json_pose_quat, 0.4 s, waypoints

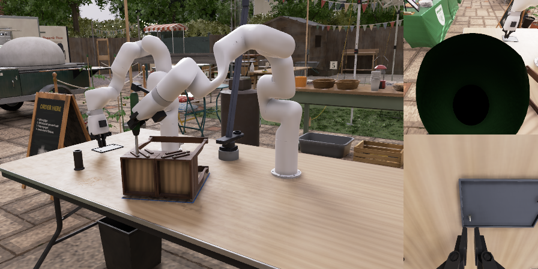R 268 -629 53, 2 19 -98, -100 7 0, 11. L 585 -2 288, 3 -78 -62, -100 -4 0, 29. Camera 1466 958 544, -77 -59 -23, -60 80 -3
{"right": {"position": [0.268, -0.629, 0.053], "rotation": [0.070, -0.678, 0.729, 0.064], "gripper": 0.011}, "left": {"position": [0.585, -0.002, 0.288], "rotation": [0.300, 0.649, -0.624, 0.315], "gripper": 0.029}}

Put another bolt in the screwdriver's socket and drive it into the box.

{"left": {"position": [0.584, -0.001, 0.283], "rotation": [0.300, 0.650, -0.623, 0.314], "gripper": 0.000}}
